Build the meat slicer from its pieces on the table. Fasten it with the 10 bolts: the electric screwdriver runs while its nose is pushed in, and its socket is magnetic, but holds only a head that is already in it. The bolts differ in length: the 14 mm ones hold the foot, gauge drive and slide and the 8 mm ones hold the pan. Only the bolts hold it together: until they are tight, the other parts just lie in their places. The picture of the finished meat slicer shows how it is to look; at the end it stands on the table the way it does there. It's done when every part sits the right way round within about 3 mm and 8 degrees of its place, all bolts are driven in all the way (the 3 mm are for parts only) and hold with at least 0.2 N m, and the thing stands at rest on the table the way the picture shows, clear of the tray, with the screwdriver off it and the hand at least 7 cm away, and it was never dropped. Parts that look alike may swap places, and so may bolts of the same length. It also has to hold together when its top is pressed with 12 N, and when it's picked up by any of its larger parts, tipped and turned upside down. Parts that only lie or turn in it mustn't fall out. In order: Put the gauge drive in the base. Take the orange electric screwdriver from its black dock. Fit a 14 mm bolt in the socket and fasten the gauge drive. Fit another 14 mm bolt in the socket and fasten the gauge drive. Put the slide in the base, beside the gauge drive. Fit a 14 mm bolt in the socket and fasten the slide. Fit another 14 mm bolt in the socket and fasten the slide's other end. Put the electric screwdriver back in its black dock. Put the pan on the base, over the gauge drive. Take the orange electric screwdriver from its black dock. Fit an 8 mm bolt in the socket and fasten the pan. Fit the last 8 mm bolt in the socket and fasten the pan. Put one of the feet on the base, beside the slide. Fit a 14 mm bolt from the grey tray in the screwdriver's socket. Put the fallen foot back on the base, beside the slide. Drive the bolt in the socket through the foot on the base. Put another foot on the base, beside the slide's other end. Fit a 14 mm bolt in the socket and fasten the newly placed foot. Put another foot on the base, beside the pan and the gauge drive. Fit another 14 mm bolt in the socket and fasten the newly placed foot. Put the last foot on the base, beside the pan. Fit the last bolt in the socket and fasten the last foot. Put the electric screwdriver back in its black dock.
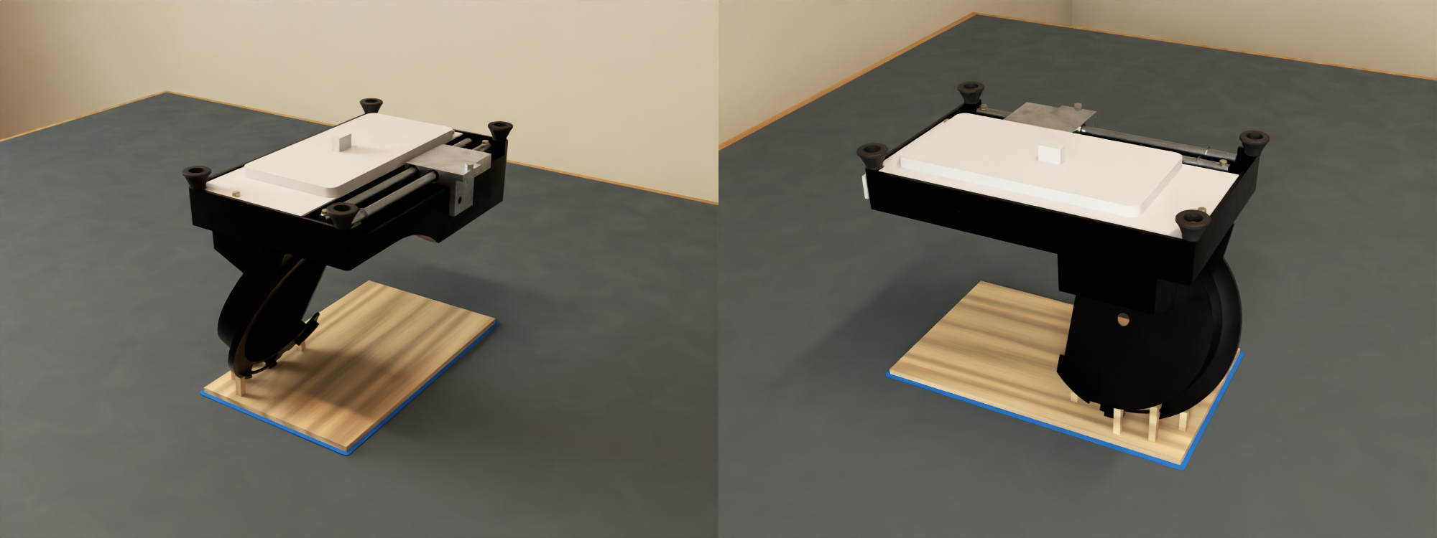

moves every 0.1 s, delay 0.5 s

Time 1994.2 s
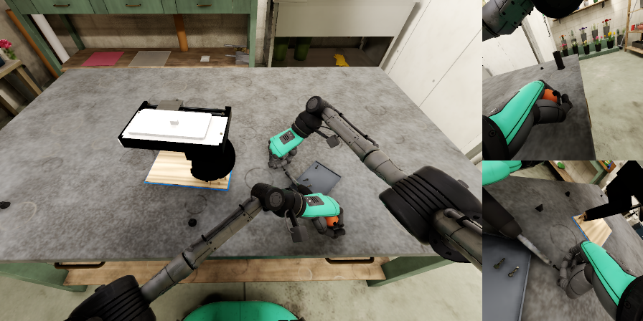C551 R534634352503600501405503468000t518542606i520552607m507544565r490543557l478541552e573572284 L559629295542587473411532467000t536436603i520464570m505465569r491468563l478468559e451601251

hold
Li502491485
hold
hold
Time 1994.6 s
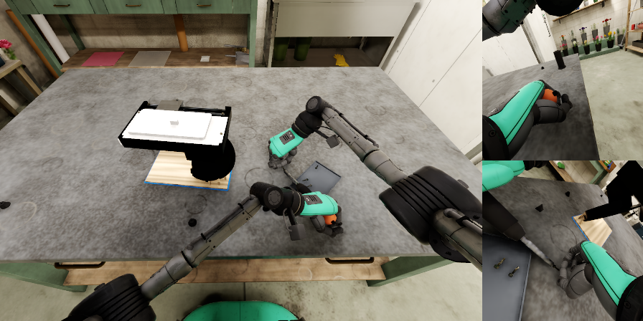C551 R534634352503600501405503468000t518542606i520552607m507544565r490543557l478541552e573572284 L558629296542587473411532467000t536436603i520464570m505465569r491468563l478468559e451600251

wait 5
Lm501492488
hold
Lr500487492
Ll500491491
Lm500492488
hold
L500500499
L500500502
L498500506
Lr500487491
L501499499
hold
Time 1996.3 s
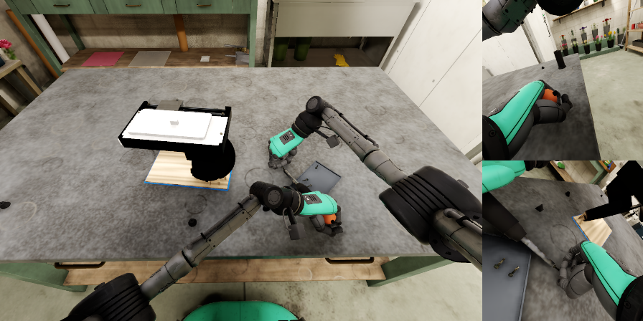C551 R534634352503600501405503468000t518542606i520552607m507544565r490543557l478541552e573572284 L558630296541587474411532467000t536436603i520464570m506465570r491468564l478468560e451600251

L499499502
L498500503m499492488
L499500497
hold
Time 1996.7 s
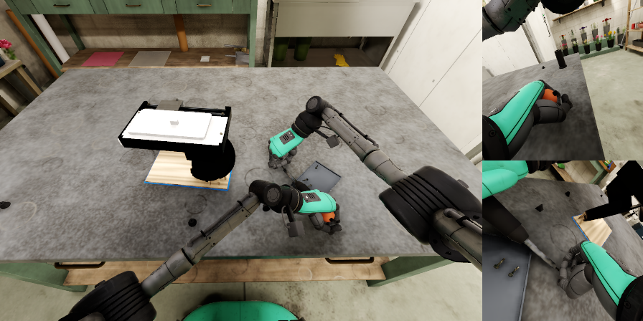C551 R534634352503600501405503468000t517542606i520552607m507544565r490543557l478541552e573572284 L558630298541587474411532467000t536436603i520464570m506465570r491468564l478468560e451600252

L498499502
L498499505
L499499504l500492490
hold
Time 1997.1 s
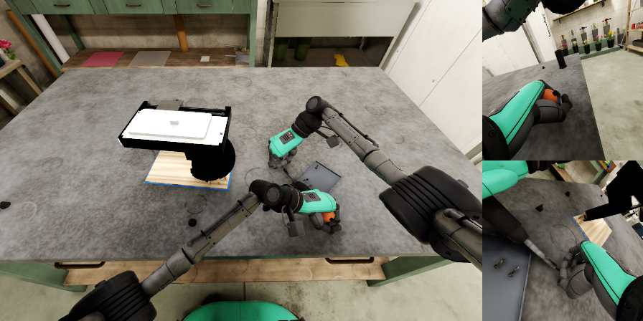C551 R534634352503600501405503468000t517542606i520552607m507544565r490543557l478541552e573572284 L558630298541587474411532467000t536436603i520464570m505465570r491468564l478468560e451600252

Lm500492488
hold
hold
hold
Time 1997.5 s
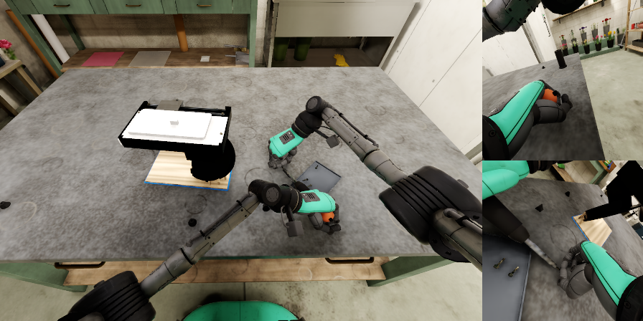C551 R534634352503600501405503468000t517542606i520552607m507544565r490543557l478541552e573572284 L557630298541587474411532467000t536436603i520464570m505465570r491468564l478468560e451600252

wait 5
R500497500 Lm500492487
R499494501
R499490502 L499498500i501490486
R499489502 L500496497
R499490501 L498492492l501492490
R499492501 L496489489
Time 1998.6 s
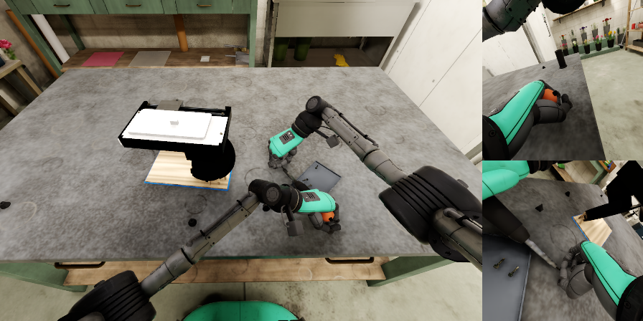C551 R534634352503600501405503468000t517541606i520552607m507544565r490543557l478541552e573572284 L557630298541587474411532467000t536436603i520464570m505465570r491468564l478468559e451600252

L495488490e489501500
L495490493l500492490
L497494497
L499498498
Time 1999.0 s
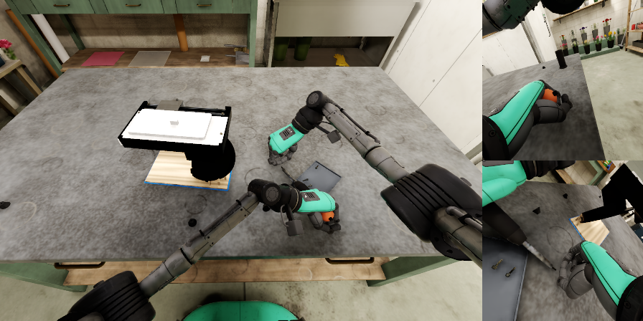C551 R533630353503600501405503468000t517541606i520552607m507544565r490543557l478541552e573571284 L557629297541587473411532467000t536436603i520464570m505465570r491468564l478468559e450600252

Lr500488490
R500499499
Lm501492488
hold
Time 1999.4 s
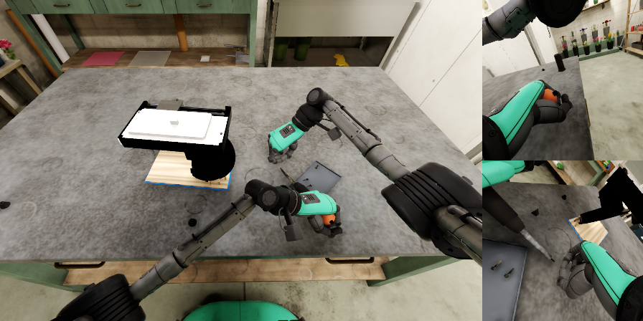C551 R533628353503600501405503468000t517541606i520552607m507544565r490543557l478541552e573570285 L555625294542587473411532467000t536436603i520464570m505465570r491468564l478468559e447601251

Lr500487491
hold
Li502491485
hold
Lm500492488l501492490
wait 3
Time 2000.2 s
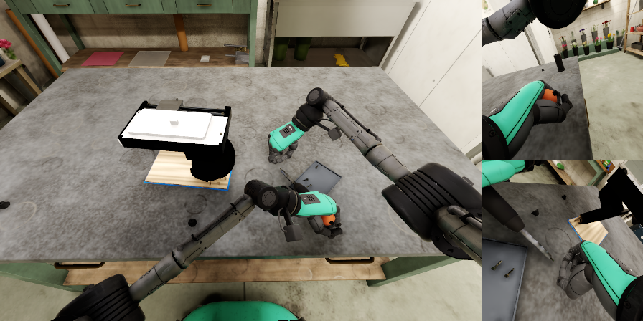C551 R533628353503600501405503468000t517541606i520552607m507544565r490543557l478541552e573571285 L555625293542587472411532467000t536436603i520464570m506465570r491468563l478468559e446601251

Lm499492488
hold
hold
Ll500492491
Ll499490490
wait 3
Lm500492488
hold
hold
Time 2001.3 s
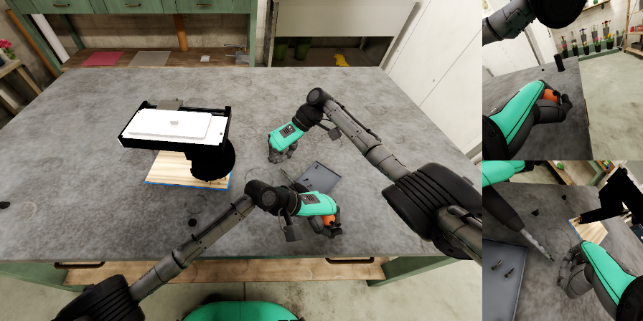C551 R533628353503600501405503468000t517541606i520552607m507544565r490543557l478541552e573571285 L555625293542587472411532467000t536436603i520464570m505465569r491468563l478468559e446601251

hold
hold
Lr499487492l500490490
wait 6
Lm501492488r500487491
hold
hold
hold
hold
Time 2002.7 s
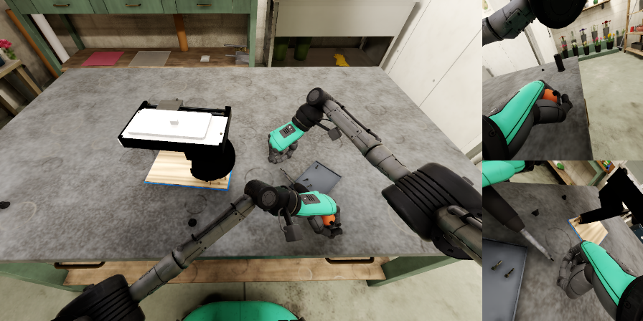C551 R533628353503600501405503468000t517541606i520552607m507544565r490543557l478541552e573571285 L555625293542587472411532467000t536436603i520464570m506465570r491468564l478468560e446601251

Ll500490489
Lm500492488
hold
hold
hold
Li501491485
Lm499492488
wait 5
Ll499490490
hold
Lm500492487
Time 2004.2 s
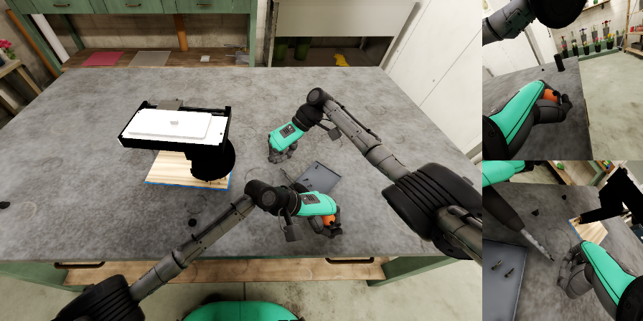C551 R533628353503600501405503468000t517541606i520552607m507544565r490543557l478541552e573571285 L555625293542587472411532467000t536436603i520464570m505465570r491468564l478468559e446601251

Lr500488490
hold
Ll500490489
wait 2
Lm501492488
hold
Lr500487491
hold
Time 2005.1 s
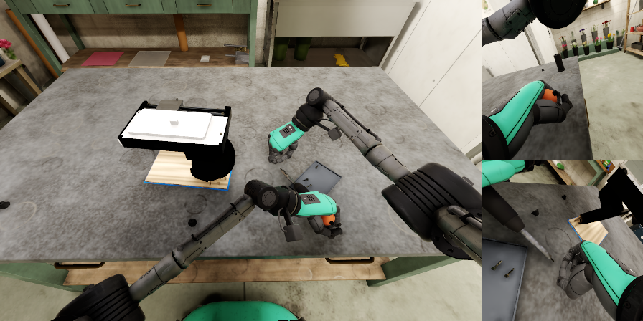C551 R533628353503600501405503468000t517541606i520552607m507544565r490543557l478541552e573571285 L555625293542587472411532467000t536436603i520464570m505465569r491468563l478468559e446601251

Lm500492488
Li502491485
hold
hold
hold
Lr500487492
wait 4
Lm499492488
hold
hold
hold
Lm500492488l500490490
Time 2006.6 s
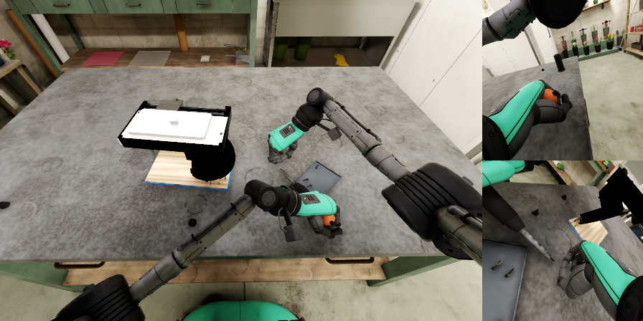C551 R533628353503600501405503468000t517541606i520552607m507544565r490543557l478541552e573571285 L555625293542587472411532467000t536436603i520464570m505465569r491468564l478468559e446601251

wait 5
Li501490486r501487491
hold
Ll499490490
hold
Lr500487491
hold
hold
Li502491485
hold
Ll500490490
hold
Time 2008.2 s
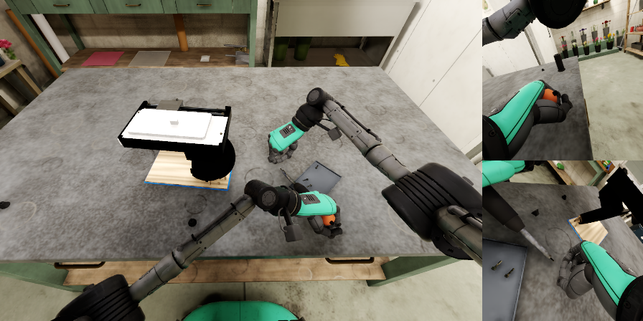C551 R533628353503600501405503468000t517541606i520552607m507544565r490543557l478541552e573571285 L555625293542587472411532467000t536436603i520464570m505465570r491468564l478468560e446601251

hold
Lm501492488r499488490
hold
Ll500491489
Lm500492488
hold
Lr500487491
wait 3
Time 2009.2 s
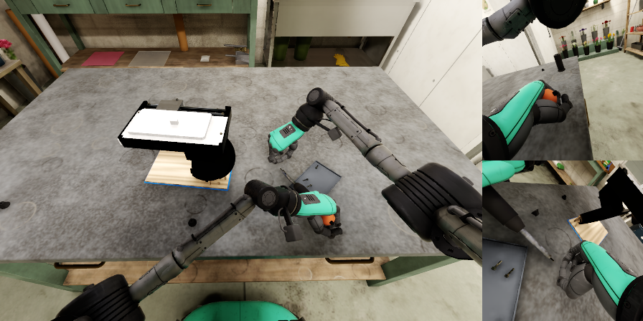C551 R533628353503600501405503468000t517541606i520552607m507544565r490543557l478541552e573571285 L555625293542587472411532467000t536436603i520464570m506465570r491468563l478468559e446601251

hold
Ll500490490
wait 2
Ll500491490
Lm499492488
hold
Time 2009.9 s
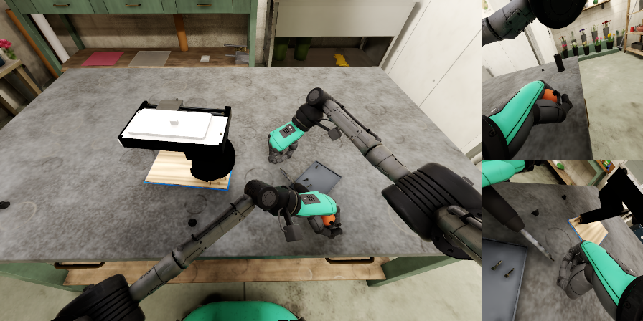C551 R533628353503600501405503468000t517541606i520552607m507544565r490543557l478541552e573571285 L555625293542587472411532467000t536436603i520464570m506465569r491468563l478468559e446601251

hold
hold
Lm500492488r500487492
hold
hold
Lr500487491
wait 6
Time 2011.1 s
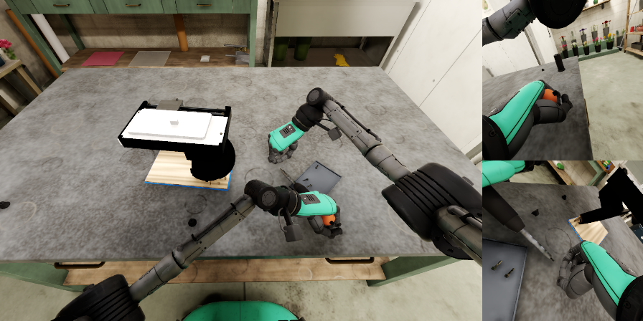C551 R533628353503600501405503468000t517541606i520552607m507544565r490543557l478541552e573571285 L555625293542587472411532467000t536436603i520464570m505465570r491468564l478468559e446601251

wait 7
Lm501492488l500491491
hold
hold
hold
hold
Li501491485m500492488
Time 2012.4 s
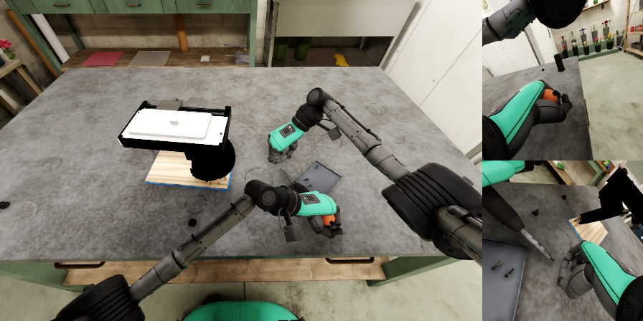C551 R533628353503600501405503468000t517541606i520552607m507544565r490543557l478541552e573571285 L555625293542587472411532467000t536436603i520464570m505465570r491468564l478468559e446601251

Ll500492490
hold
hold
hold
hold
hold
Lm499492488
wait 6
Lm500492487
hold
Li502491485
hold
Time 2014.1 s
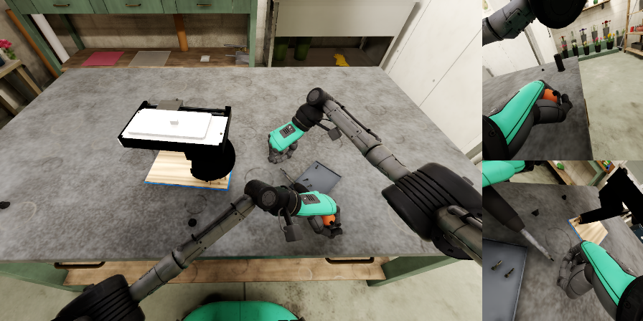C551 R533628353503600501405503468000t517541606i520552607m507544565r490543557l478541552e573571285 L555625293542587472411532467000t536436603i520464570m505465570r491468564l478468560e446601251

hold
hold
hold
Lr500488490
Lm501492487
hold
hold
Lr500487491
hold
Lm500492488
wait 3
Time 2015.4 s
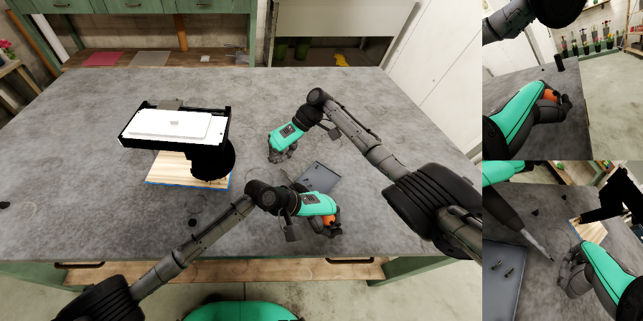C551 R533628353503600501405503468000t517541606i520552607m507544565r490543557l478541552e573571285 L555625293542587472411532467000t536436603i520464570m506465569r491468563l478468559e446601251

hold
hold
Lm499492488
hold
hold
Ll501491490
hold
Lm500492488
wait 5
Lr500487492l500492490
hold
hold
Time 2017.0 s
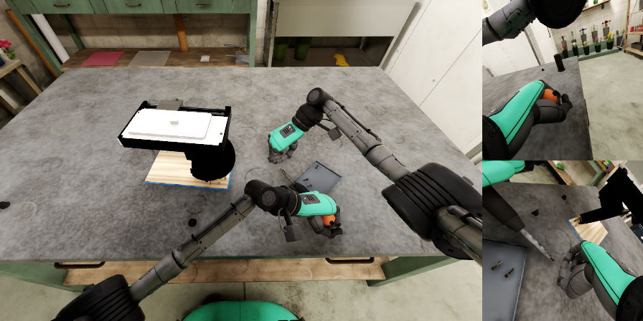C551 R533628353503600501405503468000t517541606i520552607m507544565r490543557l478541552e573571285 L555625293542587472411532467000t536436603i520464570m505465569r491468563l478468559e446601251

Li501491485
hold
hold
Lr500487491
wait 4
Lm501492488
hold
hold
Lm500492488
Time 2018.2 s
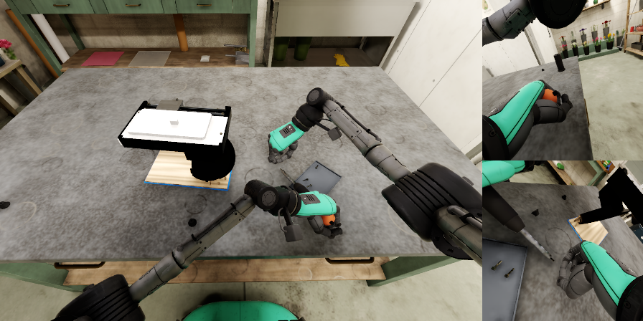C551 R533628353503600501405503468000t517541606i520552607m507544565r490543557l478541552e573571285 L555625293542587472411532467000t536436603i520464570m506465570r491468564l478468559e446601251

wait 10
Li502491485
Lm499492488
hold
hold
Lm500492488
hold
hold
hold
hold
hold
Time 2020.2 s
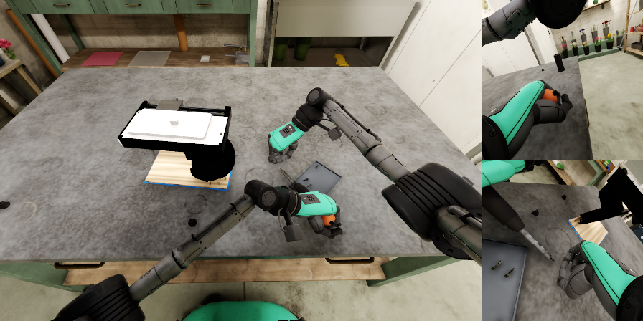C551 R533628353503600501405503468000t517541606i520552607m507544565r490543557l478541552e573571285 L555625293542587472411532467000t536436603i520464570m505465570r491468564l478468559e446601251

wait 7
Lr499488490
hold
hold
hold
Lr500487491
hold
hold
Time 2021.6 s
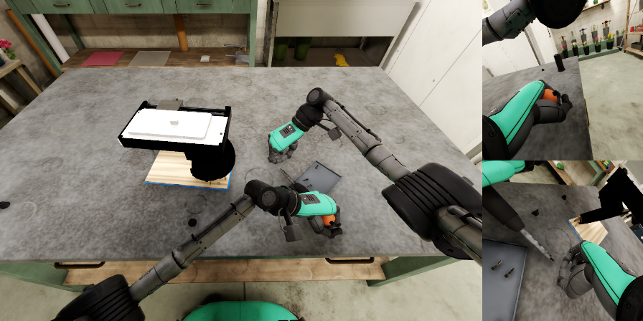C551 R533628353503600501405503468000t517541606i520552607m507544565r490543557l478541552e573571285 L555625293542587472411532467000t536436603i520464570m505465569r491468563l478468559e446601251

hold
hold
hold
Lm501492488
hold
hold
Lm500492488
hold
Lr500487492
hold
Li501490486
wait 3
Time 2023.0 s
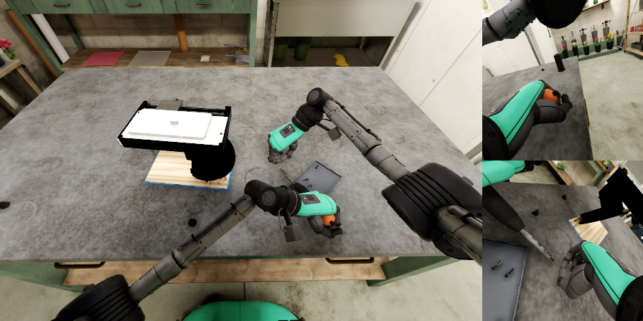C551 R533628353503600501405503468000t517541606i520552607m507544565r490543557l478541552e573571285 L555625293542587472411532467000t536436603i520464570m506465569r491468564l478468559e446601251

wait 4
Lm499492488
Lr500487491
hold
Lm500492488
hold
hold
Li502491485
hold
hold
hold
Ll500491491
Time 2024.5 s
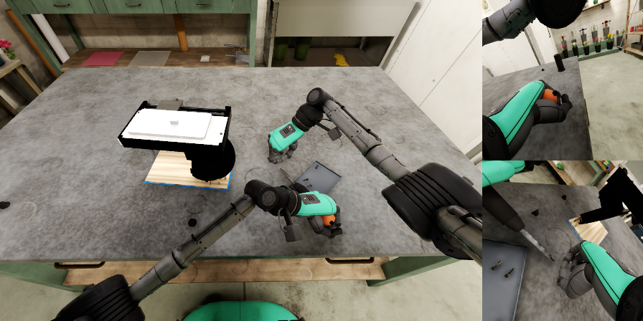C551 R533628353503600501405503468000t517541606i520552607m507544565r490543557l478541552e573571285 L555625293542587472411532467000t536436603i520464570m505465570r491468564l478468559e446601251

hold
hold
Lr501487491
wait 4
Ll500492490
hold
Lr500488490
hold
Lm501492488l501492490
hold
hold
Lm500492488
Lr499487491
hold
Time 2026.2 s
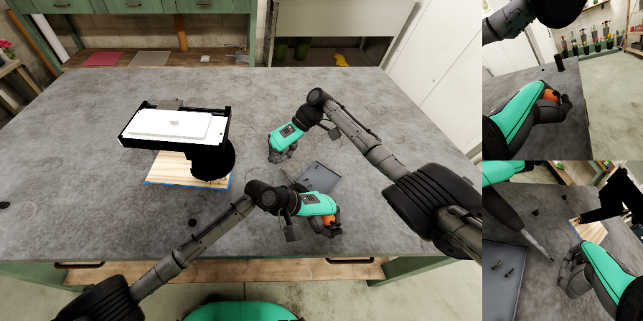C551 R533628353503600501405503468000t517541606i520552607m507544565r490543557l478541552e573571285 L555625293542587472411532467000t536436603i520464570m505465570r491468563l478468559e446601251

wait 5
Lm499492488
Ll500492491
Ll499490490
hold
hold
hold
hold
Lm500492488
hold
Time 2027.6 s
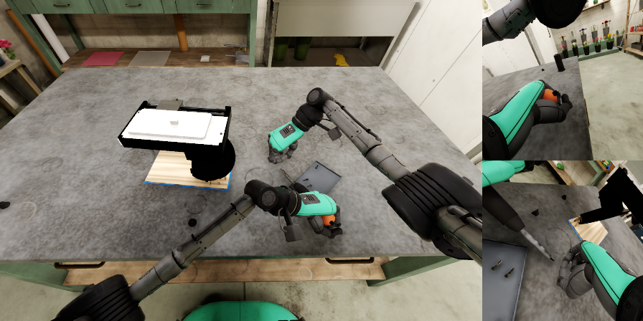C551 R533628353503600501405503468000t517541606i520552607m507544565r490543557l478541552e573571285 L555625293542587472411532467000t536436603i520464570m505465570r491468563l478468559e446601251

hold
Lr500487491
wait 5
Lm501492487
hold
Li501491485
Ll500490489
hold
Lr500487492
Lm500492488
hold
L497497499
L491493497501500501500e487499503
L484486494e475496507
L477477491500499499500r500487491
L477468492498497497500
L482460496496496496500
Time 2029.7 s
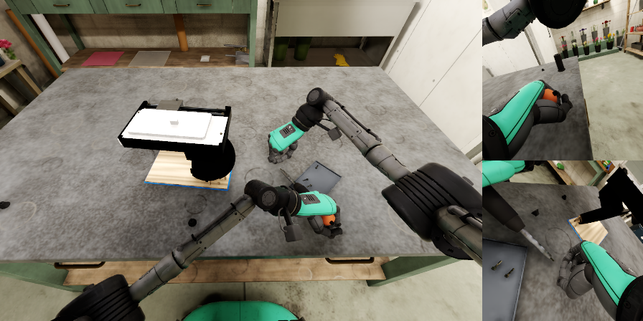C551 R533628353503600501405503468000t517541606i520552607m507544565r490543557l478541552e573571285 L555624293542587472411532467000t536436603i520464570m506465570r491468564l478468559e446601251

L487454502496495495500m499492488
L490452506495494494500
L492451506495494494500
L494450505495494494500
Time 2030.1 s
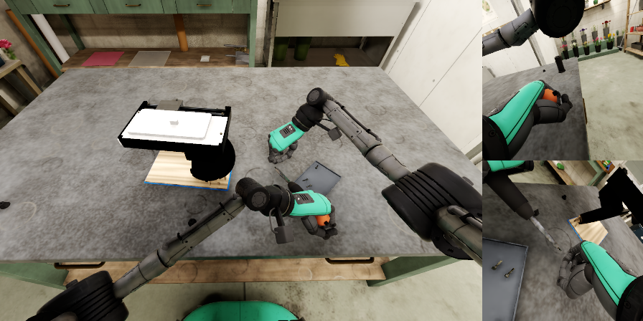C551 R533628353503600501405503468000t517541606i520552607m507544565r490543557l478541552e573571285 L549619291543586473412533466000t536436603i520464570m506465570r491468564l478468559e438600252

L495449504495494493500
L494449504495494493500e502496510
L493449505495494494500l500490490e494490519
L492449505496494494500i502491485
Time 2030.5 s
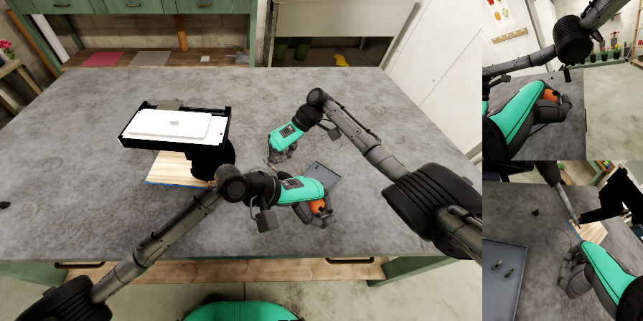C551 R533628353503600501405503468000t517541606i520552607m507544565r490543557l478541552e573571285 L543600291552581471418537456000t536436603i520464570m505465570r491468564l478468559e433600251

L493450505496494494500m500492488e500491518
L494450505495493493500e497487522
L494450505495493493500
L493450505495494494500e499483524
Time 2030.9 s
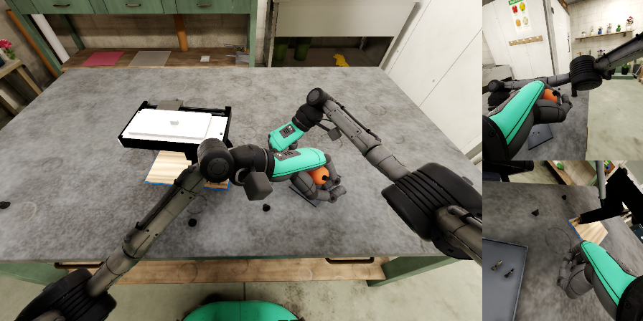C551 R533628353503600501405503468000t517541606i520552607m507544565r490543557l478541552e573571285 L540579293563572470427541446000t536436603i520464570m505465570r491468564l478468559e434599254

L493449504495494494500e497480527
L493449503496494494500e500480525
L491454506496494494500m501492487e496479523
L487461511495493494500e492481517
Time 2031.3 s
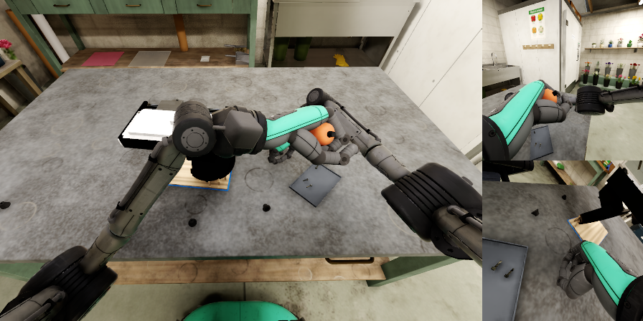C551 R533629353503600501405503468000t517541606i520552607m507544565r490543557l478541552e573571285 L538557296572563471437543435000t536436603i520464570m505465570r491468564l478468559e432594262

L480473519495493494500
L472486525496494493500
L467495531495494493500
L464498534495493494500
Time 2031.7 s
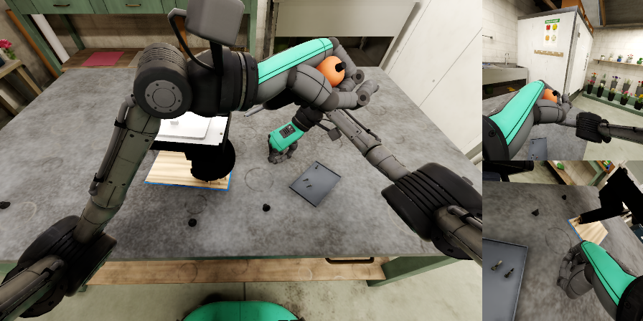C551 R533629353503600501405503468000t517541606i520552607m507544565r490543557l478541552e573571285 L535535298581552474448543426000t536436603i520464570m505465570r491468564l478468559e433586272

L463500535495493494500m500492488
L463500534495494494500
L463500534495494494500
L462500534495493494500
